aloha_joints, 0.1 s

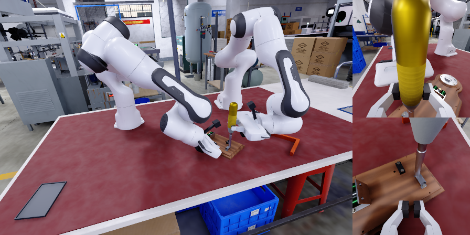R joints -18 53 53 123 83 12 23, 495 10 37, 0 81 -59, 100 0 0, 8. L joints 22 39 -14 120 90 102 22, 509 81 135, -26 -96 4, -97 26 1, 33. Camera 1099 -320 519, -87 22 -44, 28 96 -6
[0.379, 0.677, -0.249, 2.102, 1.572, 1.784, 0.382, 0.42, -0.307, 0.928, 0.925, 2.139, 1.451, 0.205, 0.408, 0.09]

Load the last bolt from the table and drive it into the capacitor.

[0.377, 0.682, -0.249, 2.099, 1.571, 1.785, 0.380, 0.00, -0.307, 0.928, 0.925, 2.139, 1.451, 0.205, 0.408, 0.10]
